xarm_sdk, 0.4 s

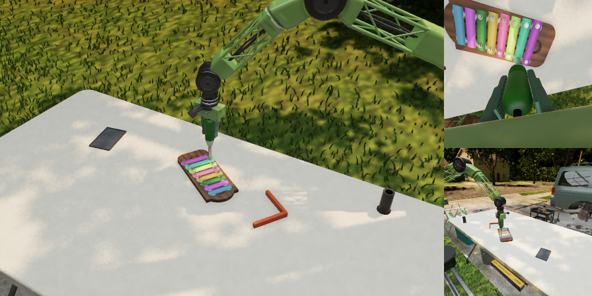R 1048 58 138, -1 0 -100, 90 -44 -1, 36. Base. Camera 812 1473 1123, 11 -80 -59, -99 -14 1
arm.set_servo_cartesian([1048.3, 58.4, 137.8, -179.6, 0.0, 63.6])
arm.set_gripper_position(294)
base.move(0.0, 0.0, 0.0)

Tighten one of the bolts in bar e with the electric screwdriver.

arm.set_servo_cartesian([1047.8, 57.2, 141.8, -179.7, 0.5, 63.5])
arm.set_gripper_position(166)
